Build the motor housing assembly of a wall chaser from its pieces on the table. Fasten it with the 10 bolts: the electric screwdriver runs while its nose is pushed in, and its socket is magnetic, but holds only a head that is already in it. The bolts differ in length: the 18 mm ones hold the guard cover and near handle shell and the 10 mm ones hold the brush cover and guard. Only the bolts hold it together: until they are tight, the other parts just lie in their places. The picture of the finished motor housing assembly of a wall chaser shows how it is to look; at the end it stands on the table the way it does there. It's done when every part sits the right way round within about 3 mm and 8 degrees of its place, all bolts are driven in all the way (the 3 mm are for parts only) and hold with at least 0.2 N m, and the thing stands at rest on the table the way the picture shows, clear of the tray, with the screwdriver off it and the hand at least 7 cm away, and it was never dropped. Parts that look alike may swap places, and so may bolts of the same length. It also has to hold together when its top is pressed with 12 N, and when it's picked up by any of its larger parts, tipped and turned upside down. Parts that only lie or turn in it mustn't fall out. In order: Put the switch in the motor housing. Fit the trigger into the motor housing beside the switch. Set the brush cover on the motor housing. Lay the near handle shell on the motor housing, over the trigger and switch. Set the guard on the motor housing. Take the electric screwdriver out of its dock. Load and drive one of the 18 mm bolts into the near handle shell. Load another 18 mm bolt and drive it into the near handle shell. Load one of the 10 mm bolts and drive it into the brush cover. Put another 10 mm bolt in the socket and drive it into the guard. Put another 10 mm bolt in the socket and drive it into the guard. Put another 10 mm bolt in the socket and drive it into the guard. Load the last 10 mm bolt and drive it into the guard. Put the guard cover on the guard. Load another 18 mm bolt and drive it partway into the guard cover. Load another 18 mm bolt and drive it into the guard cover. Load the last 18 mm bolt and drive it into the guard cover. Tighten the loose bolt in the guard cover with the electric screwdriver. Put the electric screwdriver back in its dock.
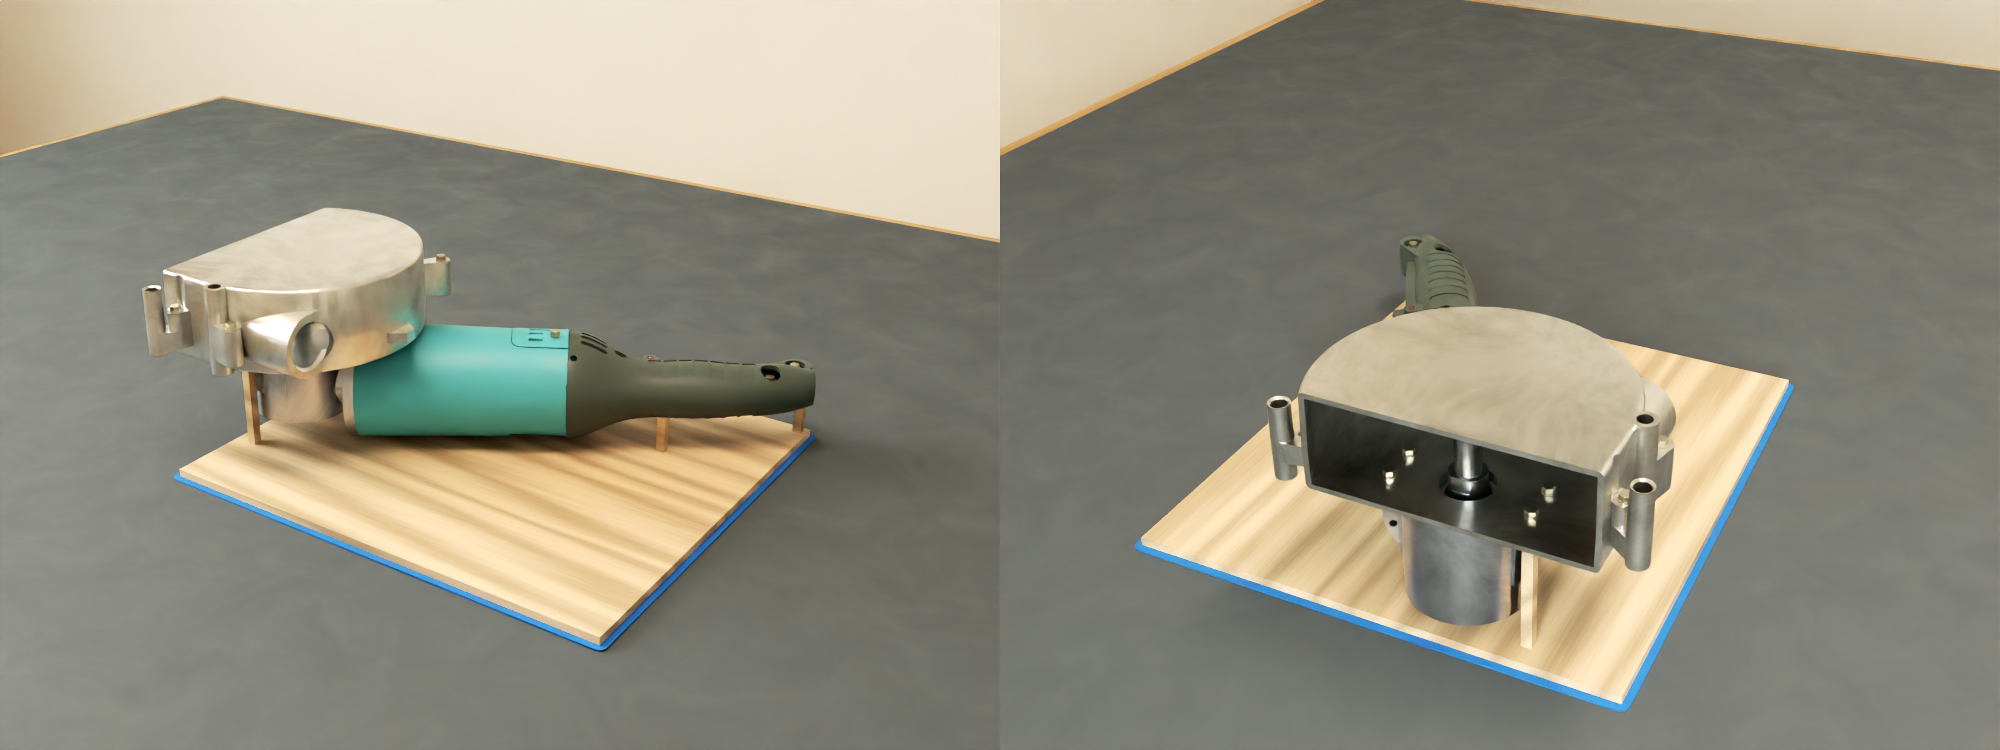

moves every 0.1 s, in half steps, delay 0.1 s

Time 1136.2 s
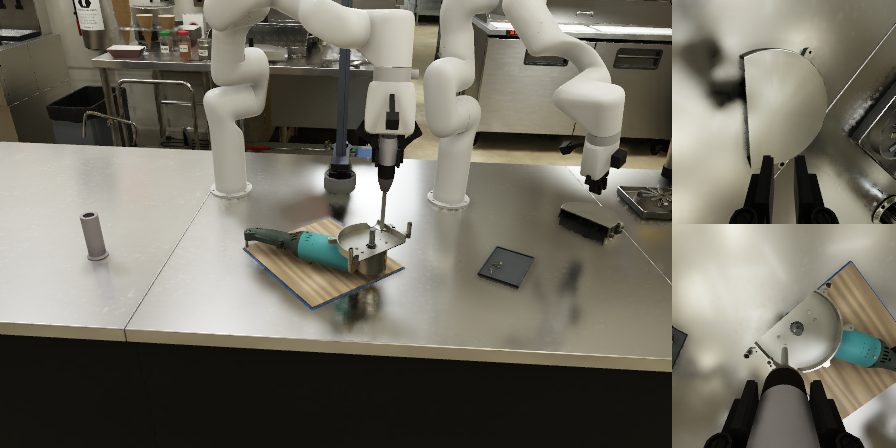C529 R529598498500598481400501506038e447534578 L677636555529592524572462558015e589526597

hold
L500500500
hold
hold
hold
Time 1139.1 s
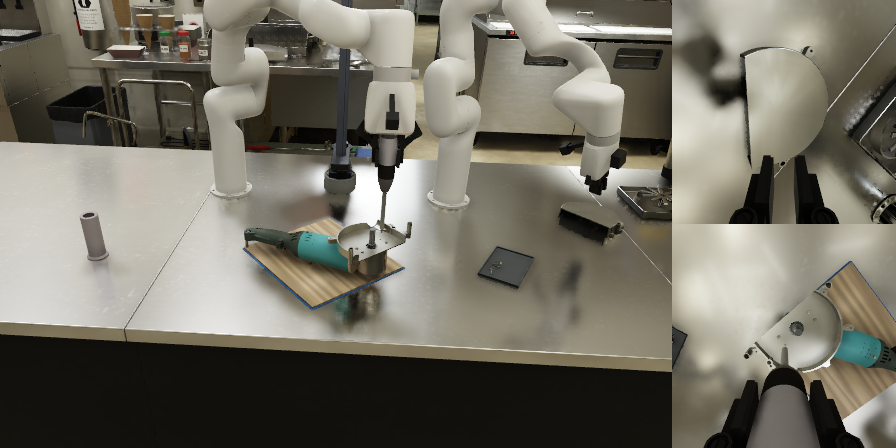C529 R529598498500598481400501506038e447534578 L677636555530593524572462558015e589526597

R498504499
R498506499
R499506497
R499506497
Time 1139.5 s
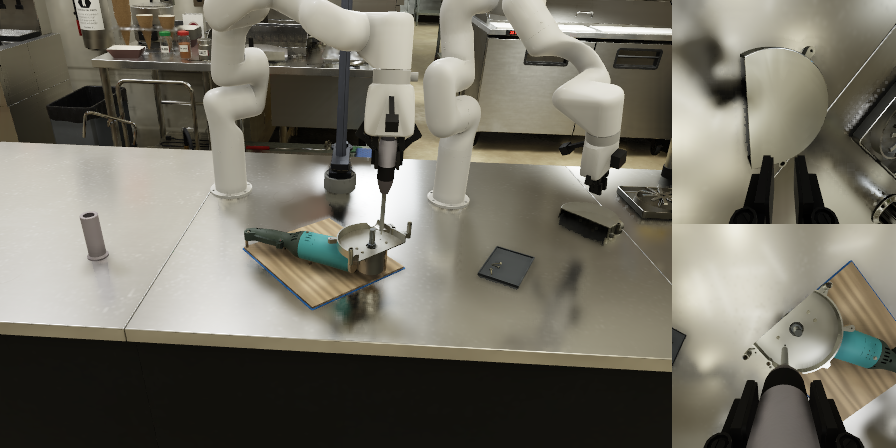C529 R529600498500598481400501506038e447534578 L677636555530593524572462558015e589526597

R498508499
R500506500
R502504501
R502506501
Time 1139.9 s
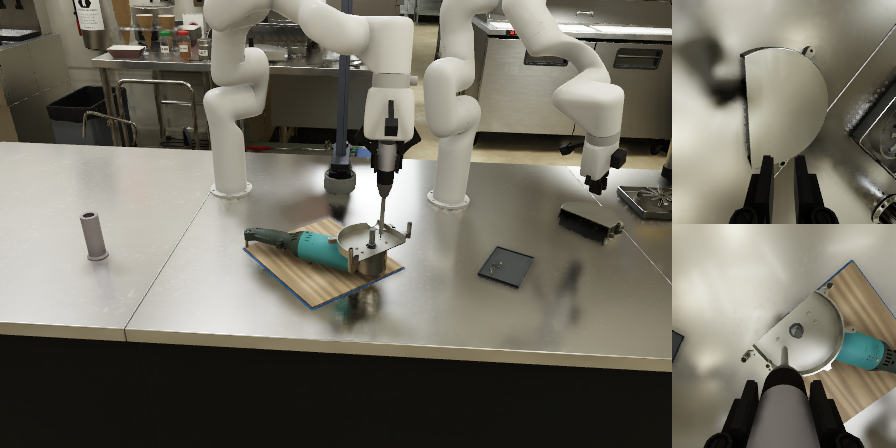C529 R529602498500598481400501506038e447534578 L677636555530593524572462558015e589526597

R500508500
R500504500
R500498500
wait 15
R498496499
hold
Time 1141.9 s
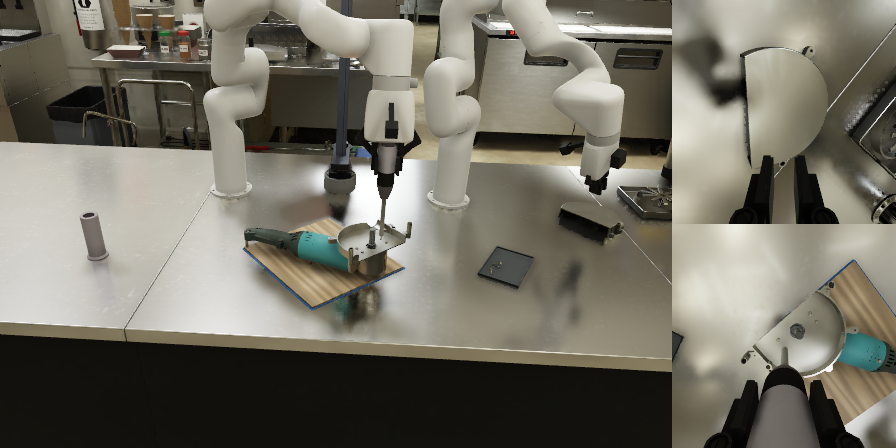C529 R529603498500598481400501506038e448534578 L677636555530593524572462558015e589526597

R498494499
hold
hold
hold
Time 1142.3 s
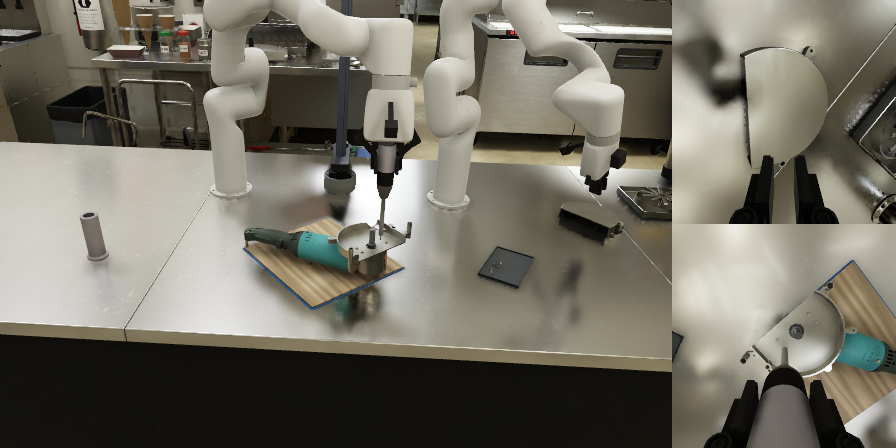C529 R529602498500598481400501506038e447534578 L677636555530593524572462558015e589526597

hold
R499500502
R499504502
R500504500
R500498500
hold
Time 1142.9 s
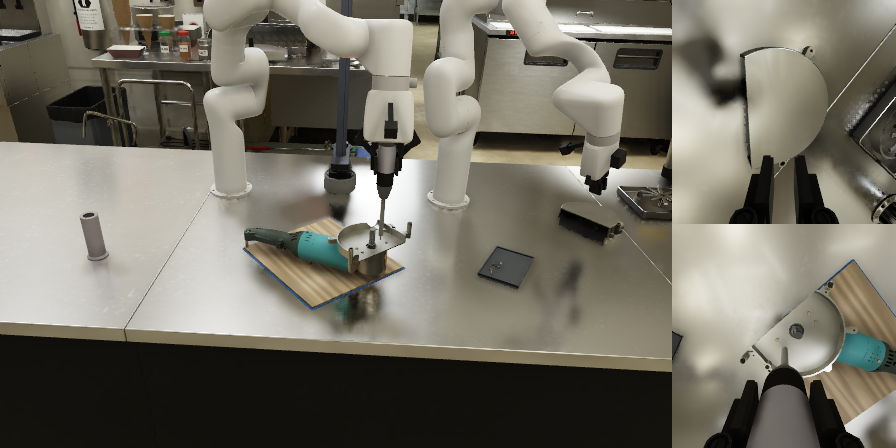C529 R529603498500598481400501506038e447534578 L677636555530593524572462558015e589526597

hold
hold
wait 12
R500496500
hold
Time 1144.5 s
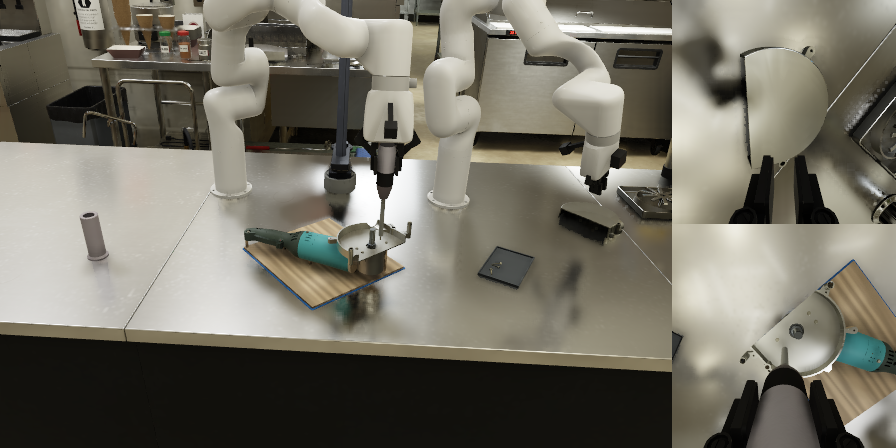C529 R529603498500598481400501506038e447534578 L677636555530593524572462558015e589526597

R502494501
hold
R502494501
hold
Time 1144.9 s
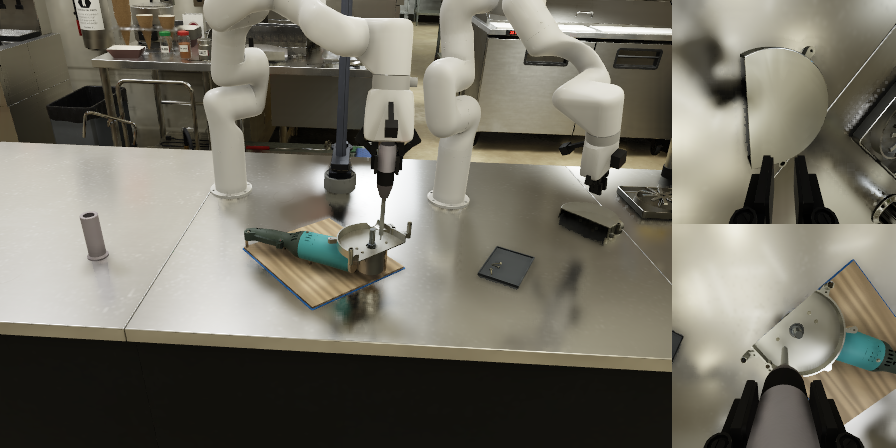C529 R529602498500598481400501506038e447534578 L677636555530593524572462558015e589526597

R500498500
R500502500
R500504500
R500504500
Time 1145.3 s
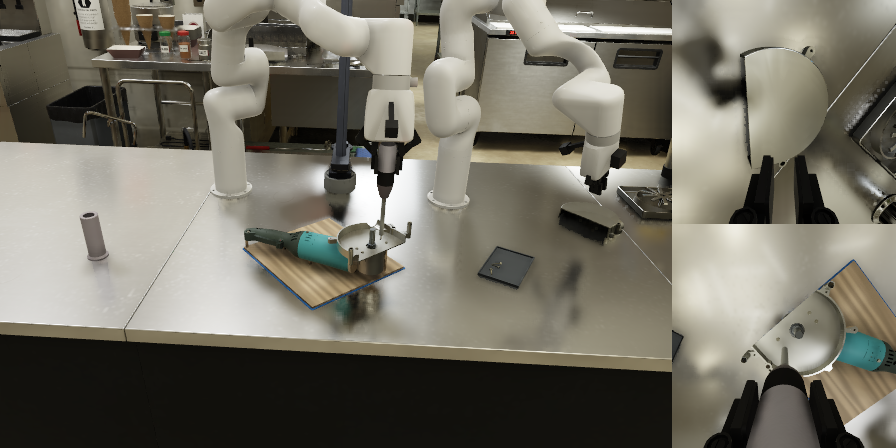C529 R529603498500598481400501506038e448534578 L677636555530593524572462558015e589526597

R500504500
R500498500
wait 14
R499496502
hold
R500494500
R500494500
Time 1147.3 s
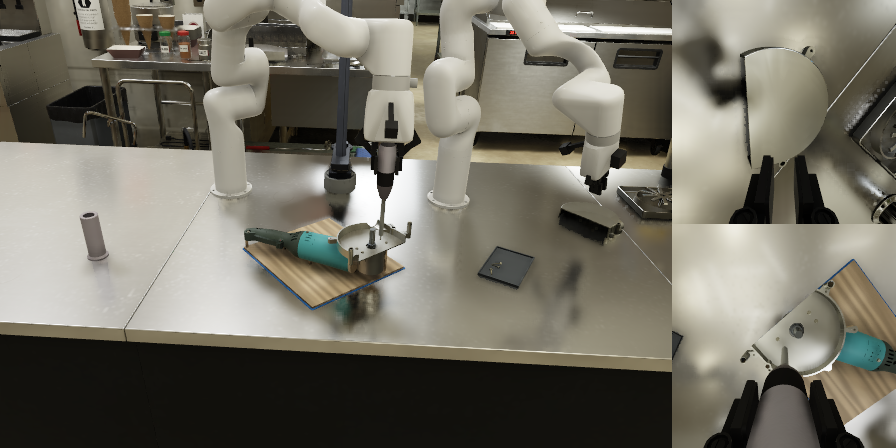C529 R529603498500598481400501506038e447534578 L677636555530593524572462558015e589526597

R500494500
hold
R500498500
R500502500
R500504500
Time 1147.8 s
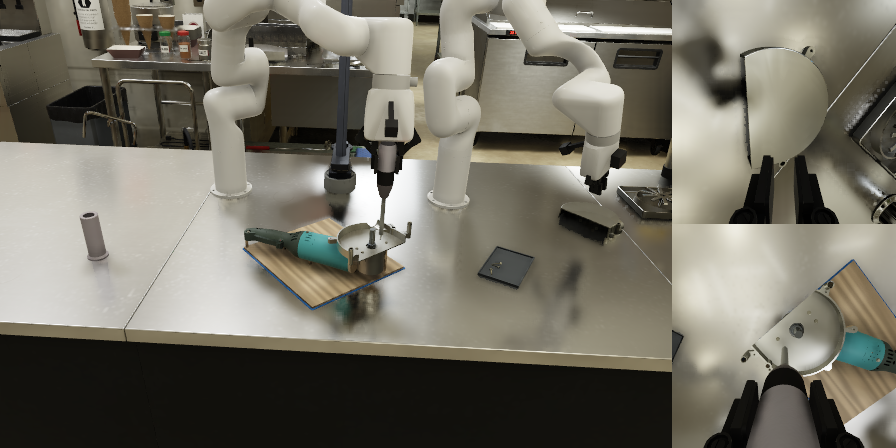C529 R529602498500598481400501506038e447534578 L677636555530593524572462558015e589526597

R500506500
R500498500
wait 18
R500494500
R500490500
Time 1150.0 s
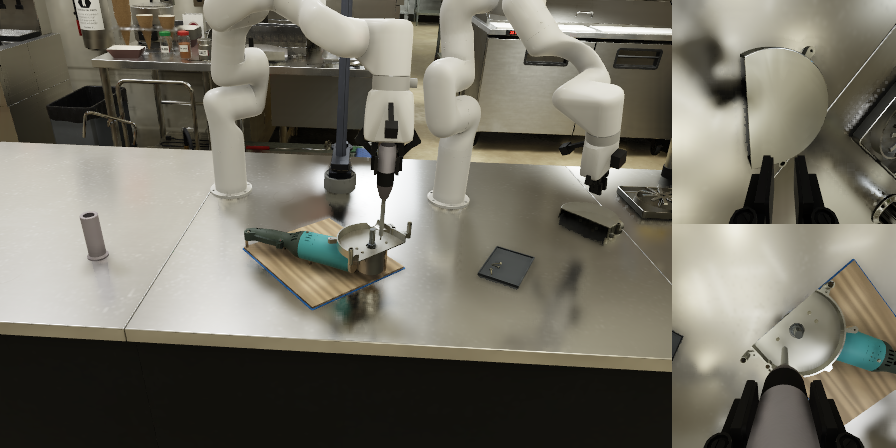C529 R529603498500598481400501506038e447534578 L677636555530593524572462558015e589526597

R500486500
R499482502
R501482503
R501484503
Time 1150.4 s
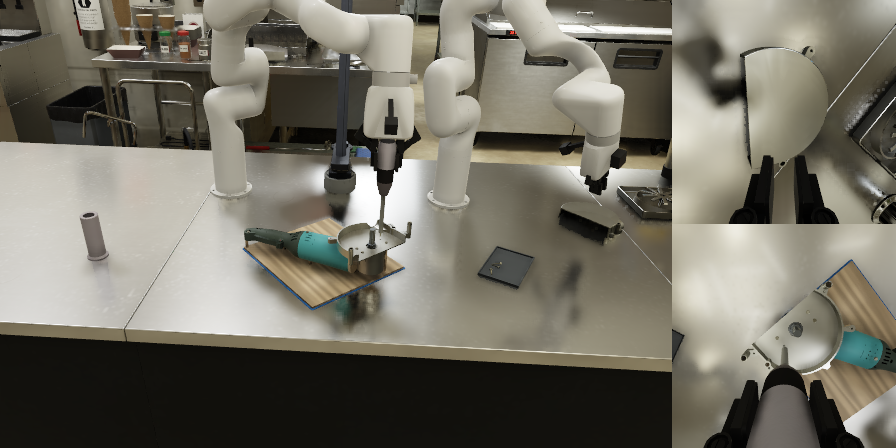C529 R529600498500598481400501506038e447534578 L677636555530593524572462558015e589526597

R501488503
hold
R500494500
hold
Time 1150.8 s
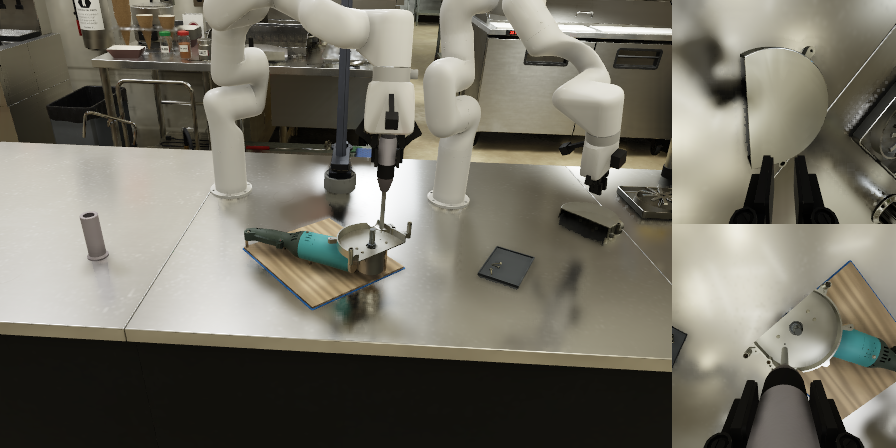C529 R529598499500598481400501506038e447534579 L677636555530593524572462558015e589526597

hold
hold
hold
hold
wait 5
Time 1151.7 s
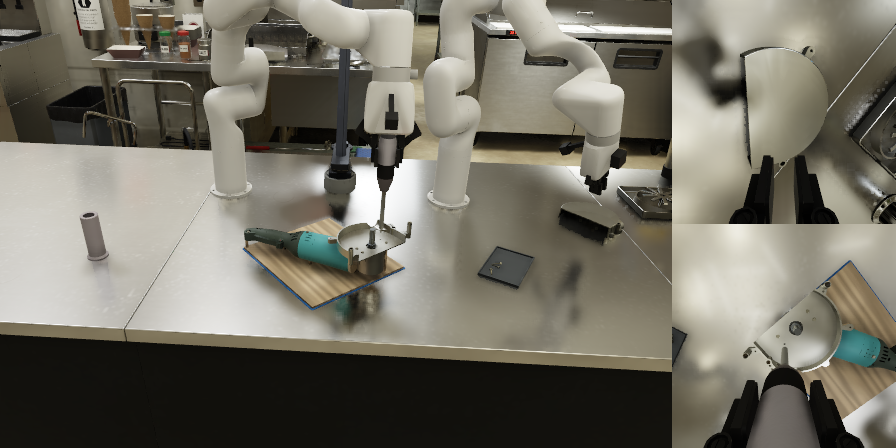C529 R529599499500598481400501506038e447534579 L677636555530593524572462558015e589526597

hold
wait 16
R500498500
R500500500
R501502498
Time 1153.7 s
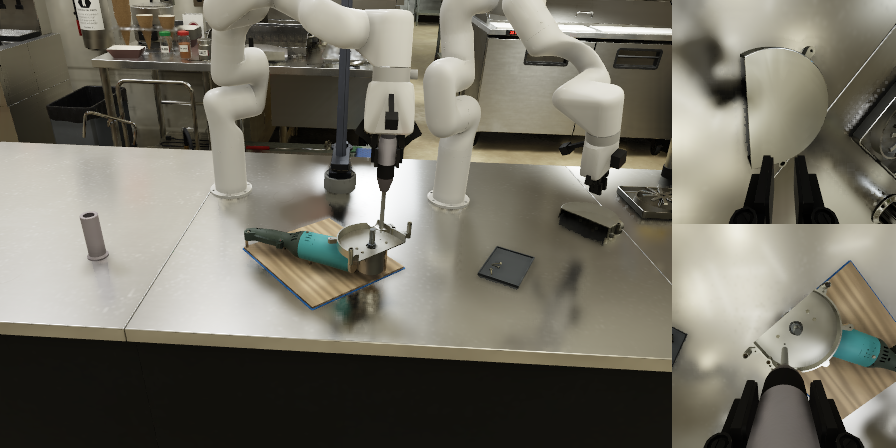C529 R529599498500598481400501506038e447534578 L677636555530593524572462558015e589526597

R501506498
R499506497
R499506497
R499506497
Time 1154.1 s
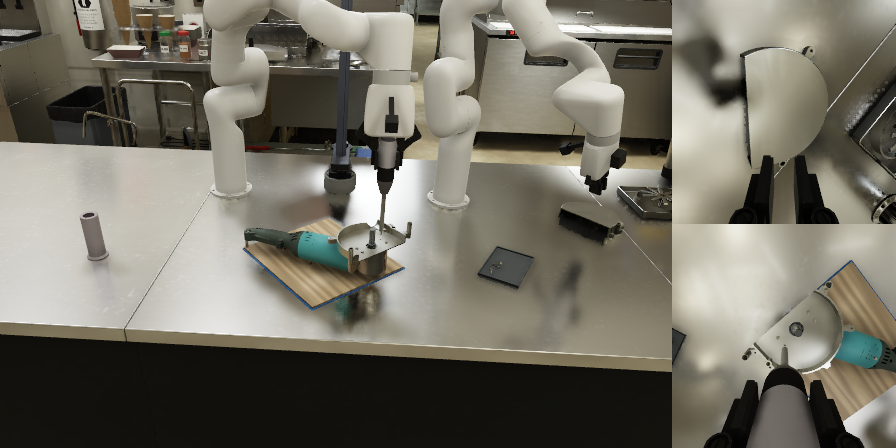C529 R529600498500598481400501506038e447534578 L677636555530593524572462558015e589526597

R500508500
R500508500
R500506500
R500504500
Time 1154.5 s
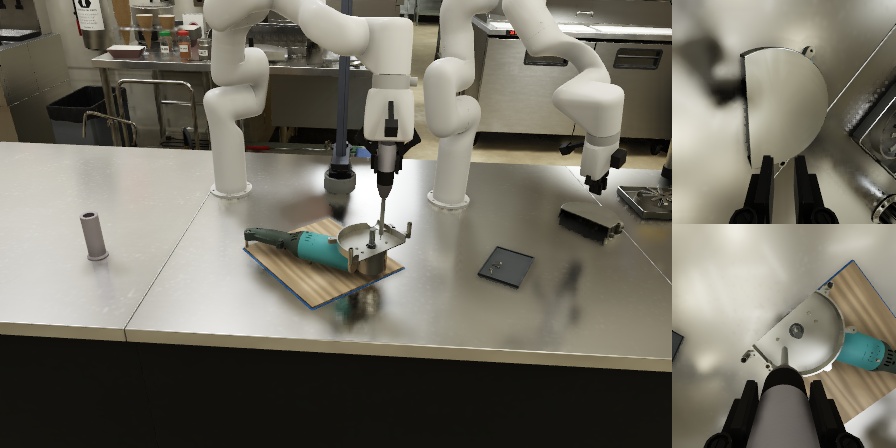C529 R529602498500598481400501506038e447534578 L677636555530593524572462558015e589526597

R500504500
R500504500
R500506500
R500506500
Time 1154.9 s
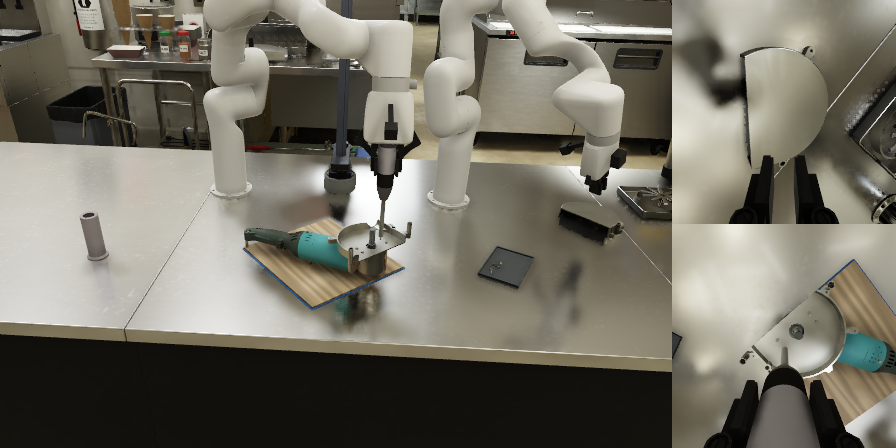C529 R529604498500598481400501506038e447534578 L677636555530593524572462558015e589526597

R500504500
R500498500
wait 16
R500504500
R499508502
R499512502
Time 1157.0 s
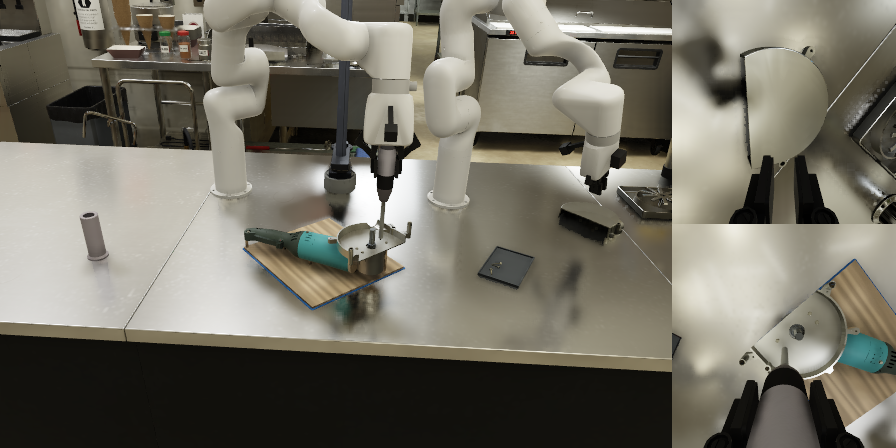C529 R529604498500598481400501506038e448534578 L677636555530593524572462558015e589526597

R499514502
R497514501
hold
R497514501
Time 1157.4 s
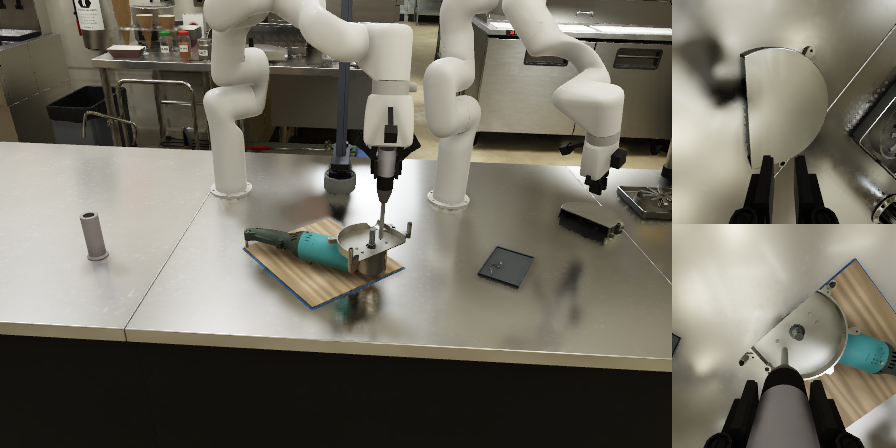C529 R529605498500598481400501506038e447534578 L677636555530593524572462558015e589526597

hold
R499514502499500502500
R497514501
R497514501
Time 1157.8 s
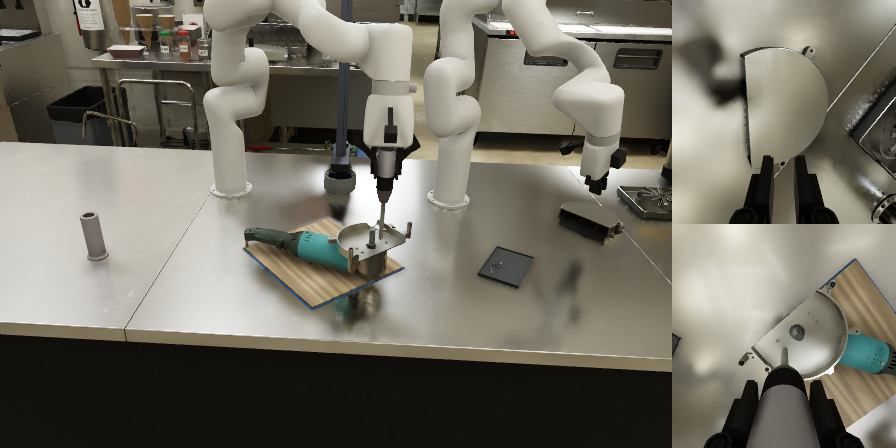C529 R529605498500598481400501506038e448534578 L677636555530593524572462558015e589526597

R496516500
hold
hold
R497514501
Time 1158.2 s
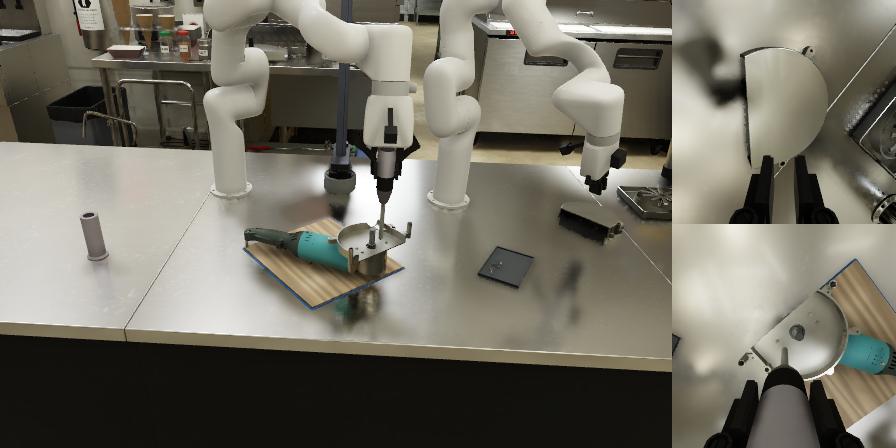C529 R529605498500598481400501506038e447534578 L677636555530593524572462558015e589526597

hold
R497516501
hold
hold
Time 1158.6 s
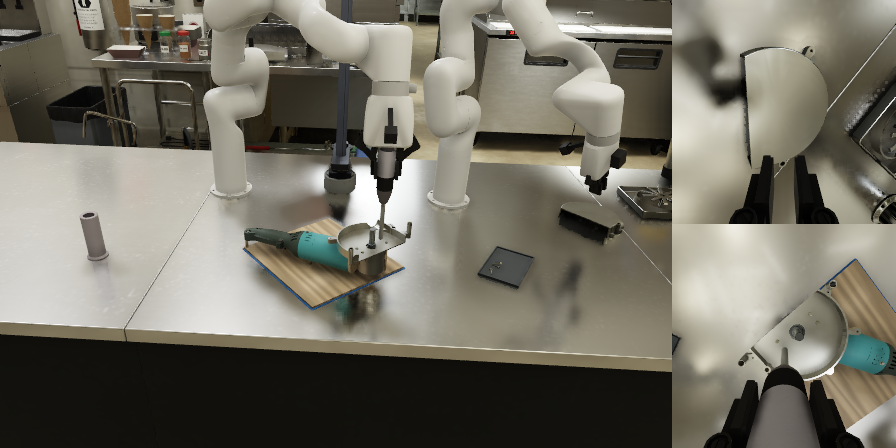C529 R529605498500598481400501506038e447534578 L677636555530593524572462558015e589526597

hold
R497516501
hold
hold
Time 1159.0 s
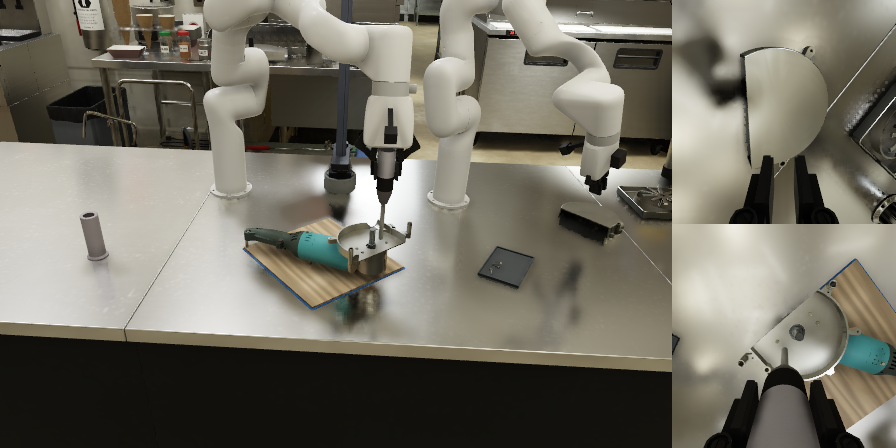C529 R529606498500598481400501506038e447534578 L677636555530593524572462558015e589526597

hold
R497516501
hold
hold
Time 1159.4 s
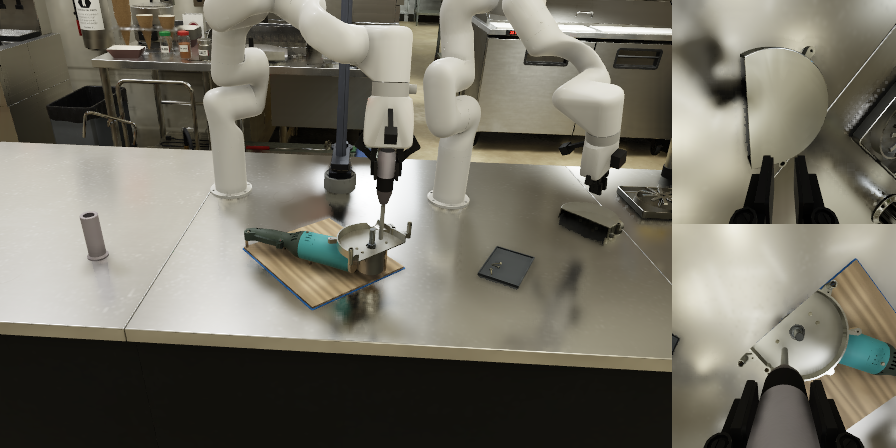C529 R529606498500598481400501506038e447534578 L677636555530593524572462558015e589526597

hold
R497516501
hold
hold
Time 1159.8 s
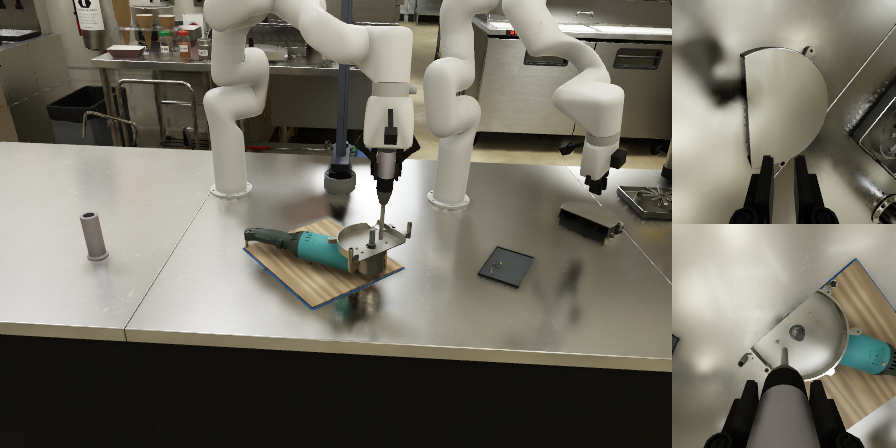C529 R529606498500598481400501506038e448534578 L677636555530593524572462558015e589526597

R497516501
hold
hold
hold
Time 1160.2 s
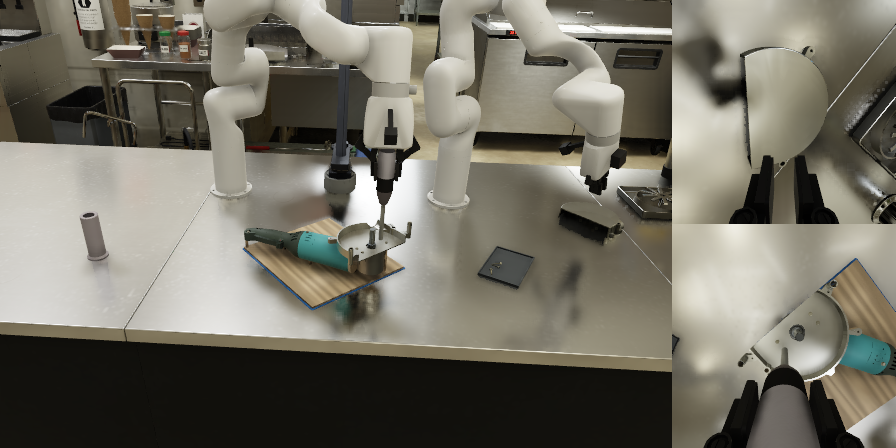C529 R529606498500598481400501506038e447534578 L677636555530593524572462558015e589526597

R497516501
hold
hold
hold
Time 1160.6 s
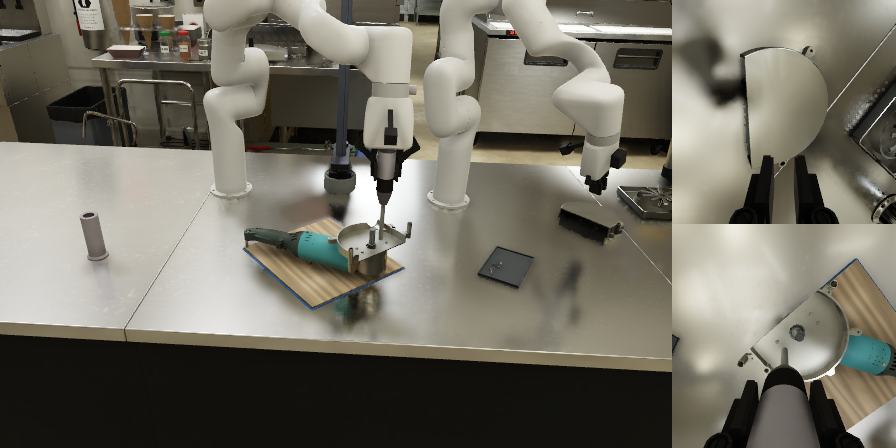C529 R529606498500598481400501506038e447534578 L677636555530593524572462558015e589526597

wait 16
R497514501
R497510501
R497506501
R497502501
R497498501
R497490501
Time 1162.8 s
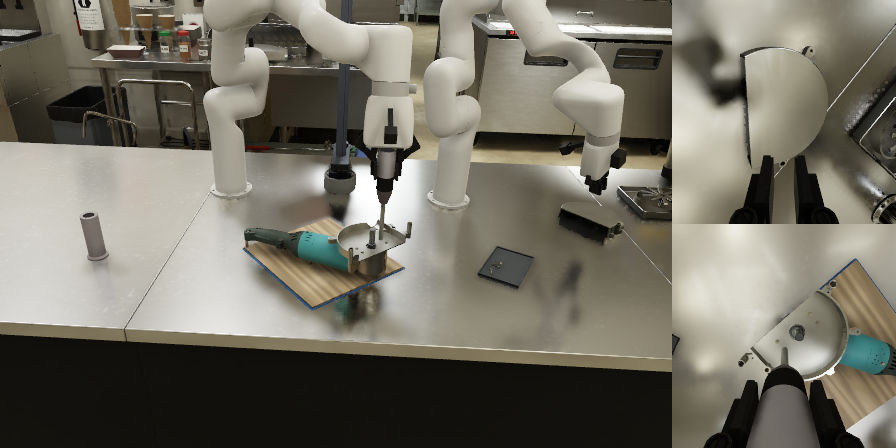C529 R529605498500598480400501506038e447534578 L677636555530593524572462558015e589526597

R497482501
R498472499
R498466499
R502474501
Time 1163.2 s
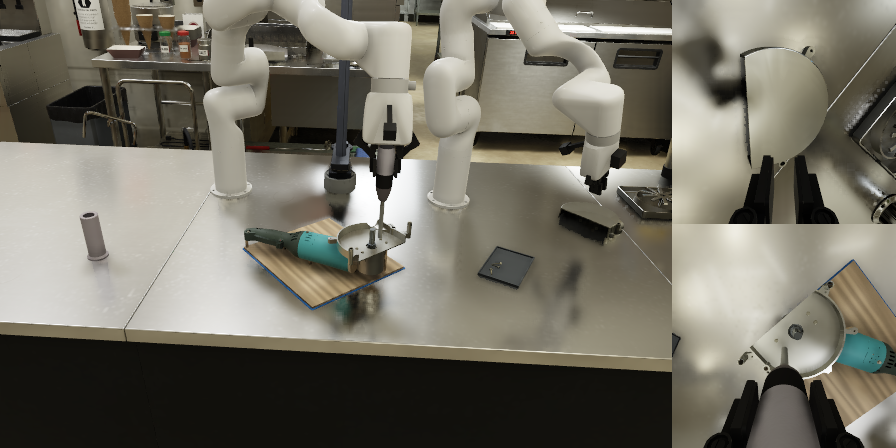C529 R529602498499598480400501506038e447534578 L677636555530593524572462558015e589526597

R502484501
R501486498
hold
hold
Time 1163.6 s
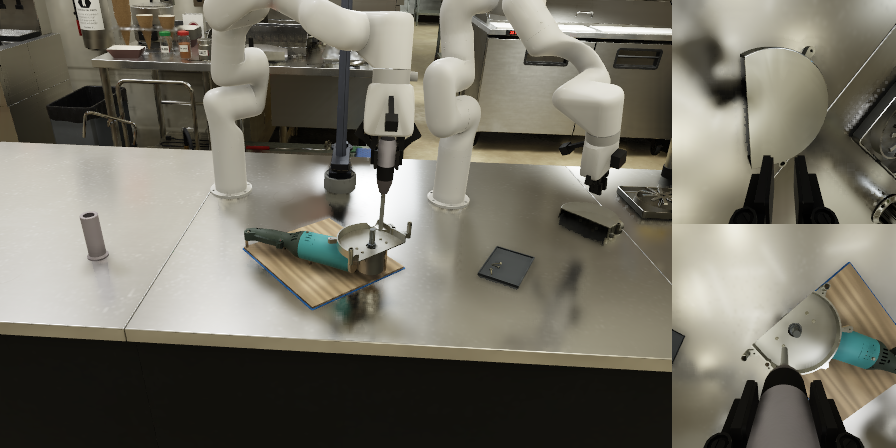C529 R529599498499598481400500506038e447534578 L677636555530593524572462558015e589526597

R500496500
hold
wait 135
L497504496502500496500
L494508493506500492527
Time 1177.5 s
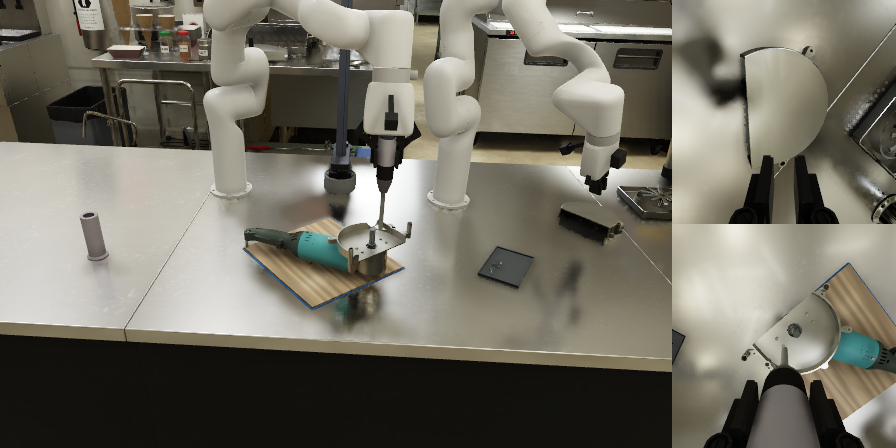C529 R529599498499598481400500506038e447534578 L677636554530592524572461558015e589526597

L488516488513502486500
L486522482516502481500
L480530477520502476500
L482530476522502473500
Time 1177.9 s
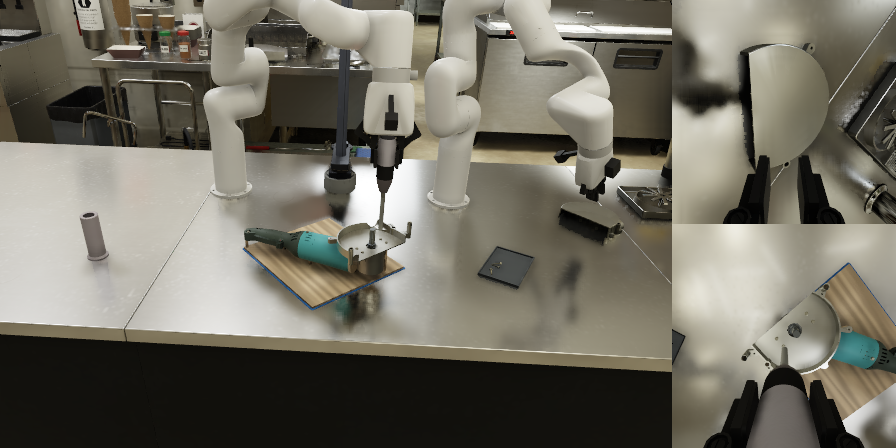C529 R529599498499598481400500506038e447534578 L675641551542585533566447553030e592526593

L485532480521502474500
L494530489516502481500
L504528497510500487500
L508524502506500492500
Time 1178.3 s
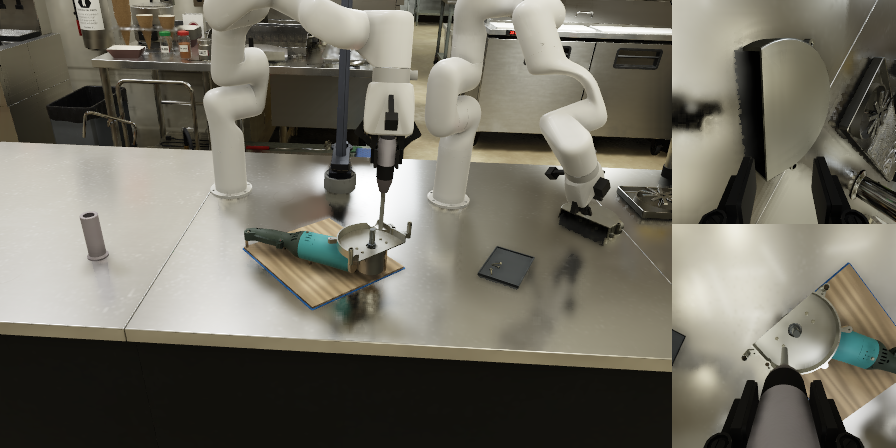C529 R529599498499598481400500506038e447534578 L673647548554573542558432545042e598527584

L508518506
L506512507
L505504504
hold
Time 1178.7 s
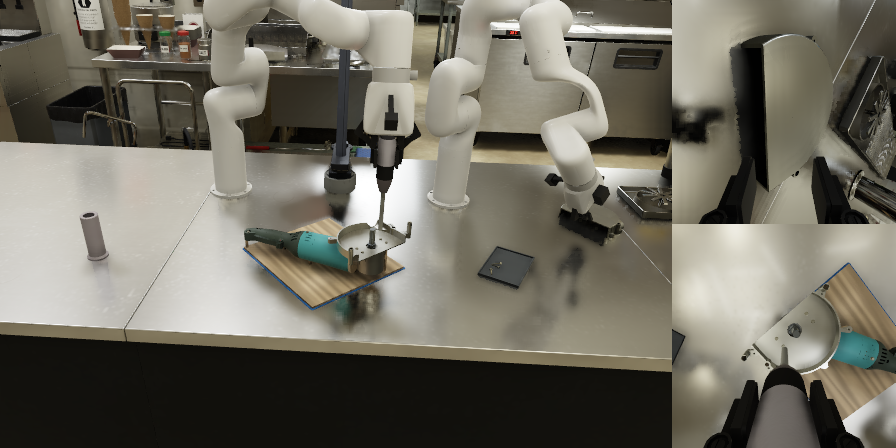C529 R529599498499598481400500506038e447534578 L674650549555572542557431544042e601528581

hold
L500500500
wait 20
L502502501
hold
L504504502
L505504503
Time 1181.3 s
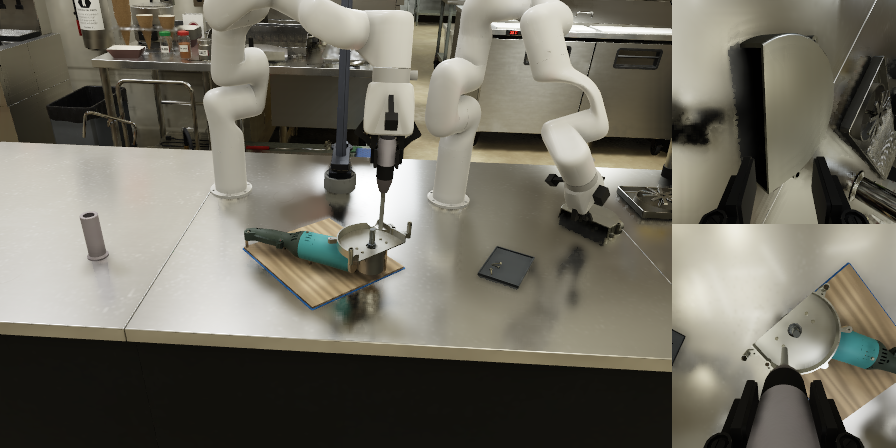C529 R529599498499598481400500506038e447534578 L675650550555572542557431544042e601528581

L506508505
L506506505
L506508505
L506508505
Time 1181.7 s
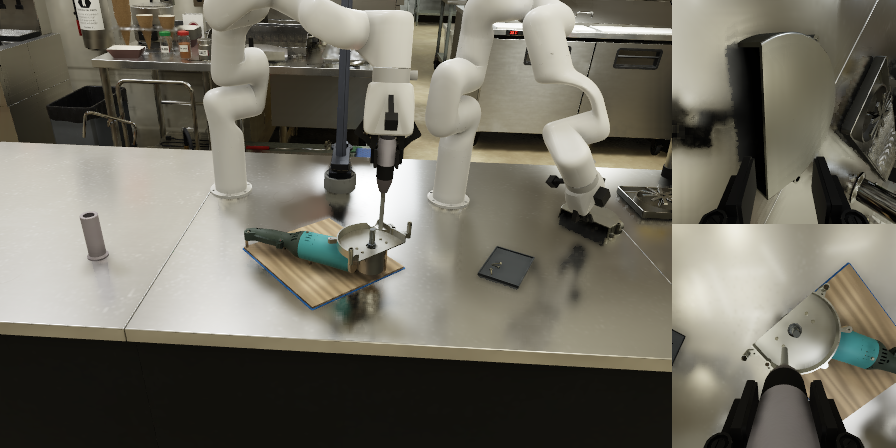C529 R529599498499598481400500506038e447534578 L676651550555572543557431544042e602528580

L505510504
L507508503
L506508505
L506506505
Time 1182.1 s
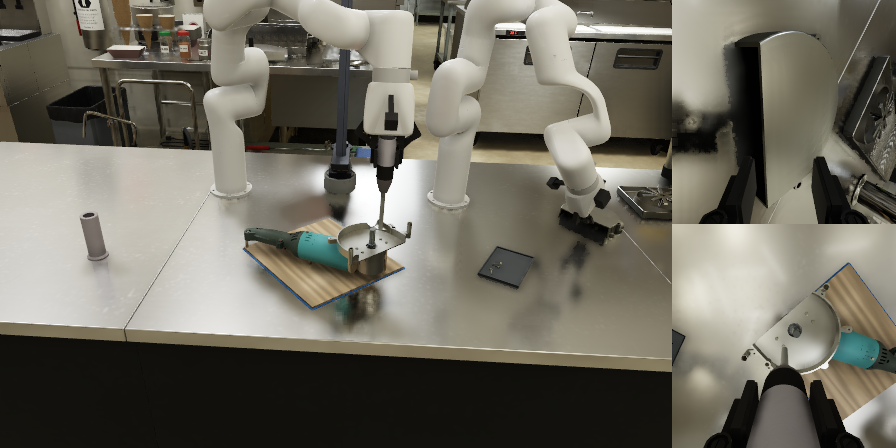C529 R529599498499598481400500506038e447534578 L677653551555572543557431544042e604529579

L505508504
L506508505
L506508505
L507506503
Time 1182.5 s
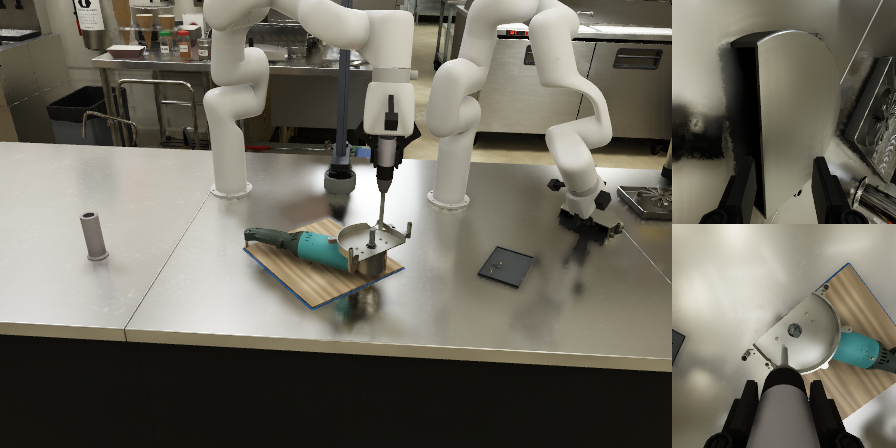C529 R529599498499598481400500506038e447534578 L679655553555572543557431544042e605529578

L506508505
L506508505
L506508505
L505508504
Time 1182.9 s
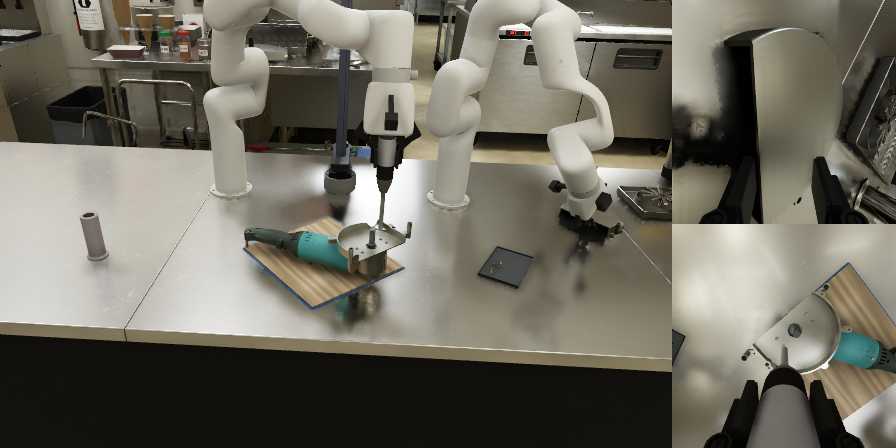C529 R529599498499598481400500506038e447534578 L680657554555572542557431544042e607530577

L505508504
L505506504
L505504503
L503504504
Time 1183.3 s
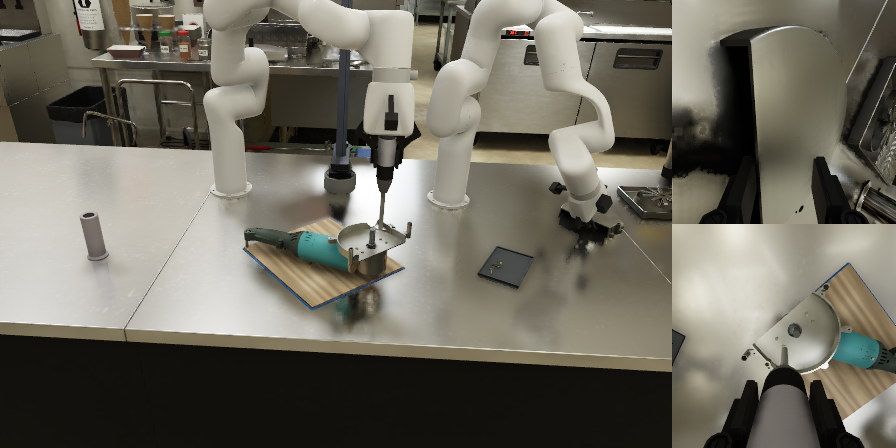C529 R529599498499598481400500506038e447534578 L681658554555572542557431544042e608530577

hold
hold
L500500500
hold
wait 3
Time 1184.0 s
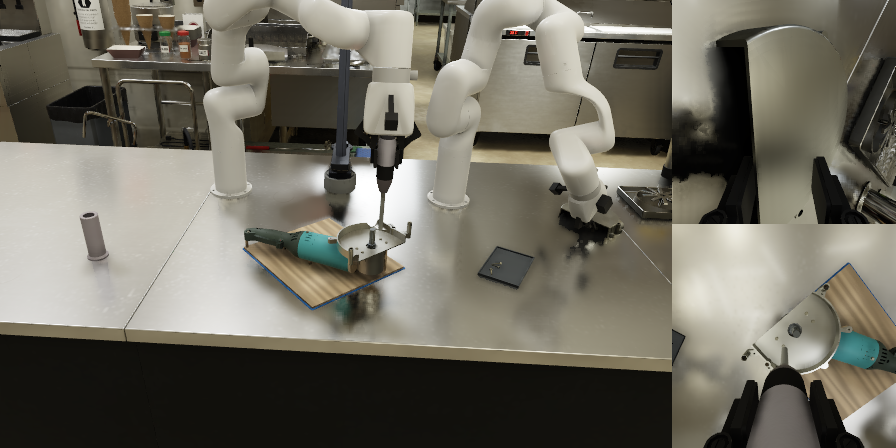C529 R529599498499598481400500506038e447534578 L681658555555572542557431544042e609530576

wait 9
L502500501501500498500
L502498501504500497500
L504496502505500494500
L505492503506502492500
L506492505510500489500
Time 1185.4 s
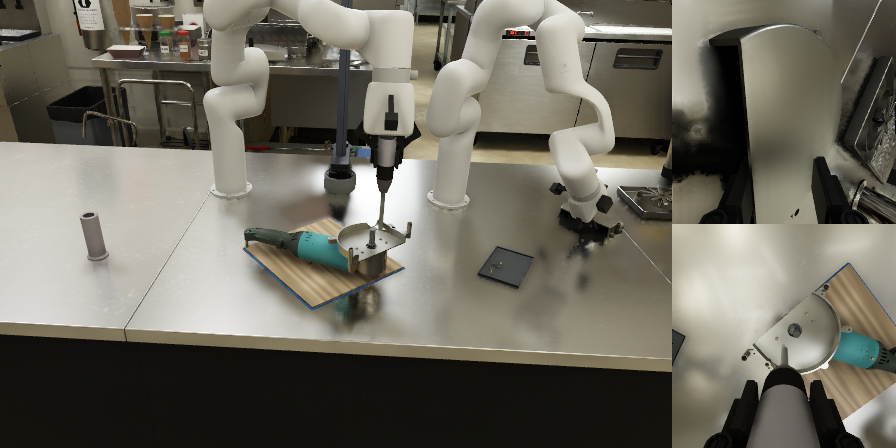C529 R529599498499598481400500506038e447534578 L682658555558569544554427542042e609531576

L508490506510500487500
L508490506511500485500
L510486507511500485500
L506488505511500485500
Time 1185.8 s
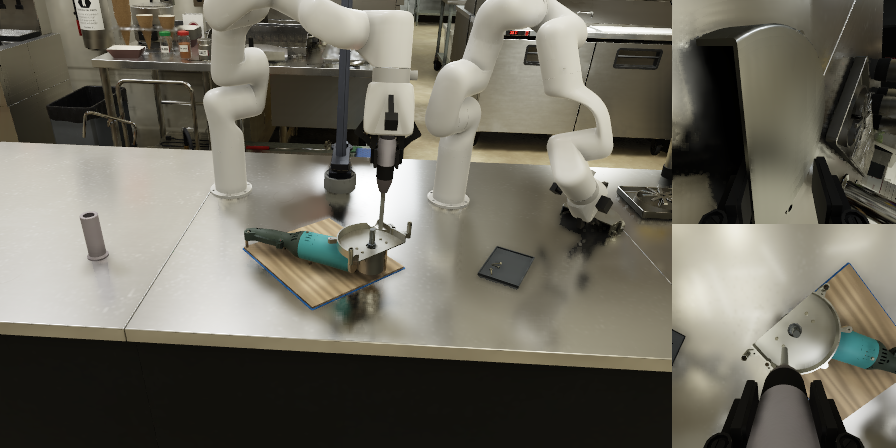C529 R529599498499598481400500506038e447534578 L684656556564559549547419536042e609532573

L510486507512500484500
L508490506513500486500
L509490504511500485500
L508490506510500487500
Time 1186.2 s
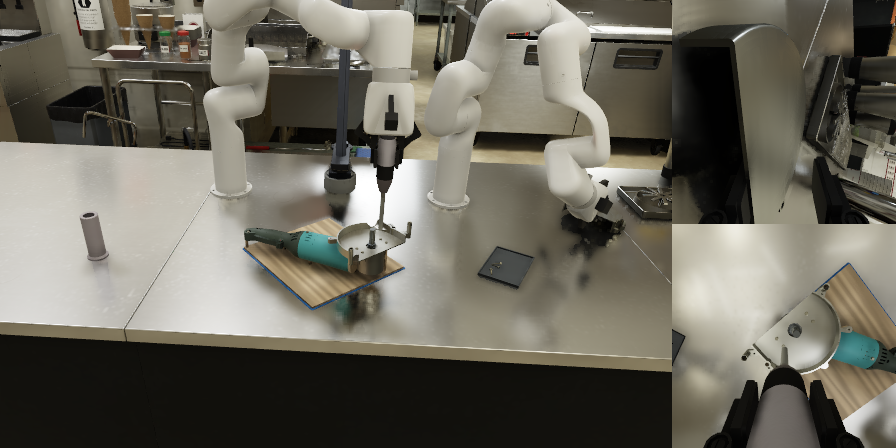C529 R529599498499598481400500506038e447534578 L686653558570548554538412529042e611533569

L504492506510500489500
L505492503506500492500
L504496502503500495500
hold
